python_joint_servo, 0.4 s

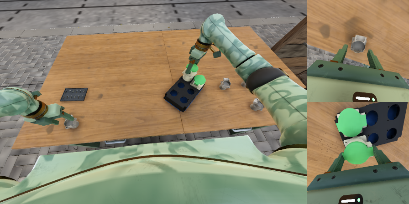R joints 65 32 -49 70 108 -127 -153, 565 -271 130, -9 9 -99, -69 71 13, 82. L joints 36 88 -58 121 94 -78 -111, 325 424 80, 0 1 -100, 19 -98 -1, 60. Torso joints 319. Base. Camera 137 -6 574, 45 -4 -89, -9 -100 0
right.servo_j([1.142, 0.557, -0.852, 1.217, 1.890, -2.218, -2.665])
right.gripper.move(0.082)
left.servo_j([0.635, 1.541, -1.017, 2.111, 1.646, -1.361, -1.931])
left.gripper.move(0.060)
torso.move(0.319)
base.move(0.000, 0.000, 0.000)

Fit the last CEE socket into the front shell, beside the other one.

right.servo_j([1.138, 0.551, -0.846, 1.194, 1.871, -2.207, -2.692])
right.gripper.move(0.072)
